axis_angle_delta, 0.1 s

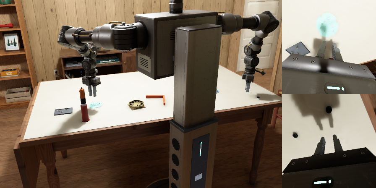R 150 -707 812, 0 0 -100, -72 70 0, 26. L 557 281 858, 0 0 -100, -82 -58 0, 21. Base. Camera -957 743 1509, 81 -44 -39, -49 -87 -3

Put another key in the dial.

right position: -0.5 -0.3 -0.2; rotation: -0.19 -0.14 0.97 6.7
left position: 0.0 0.0 0.0
base: 0.0 0.0 0.0
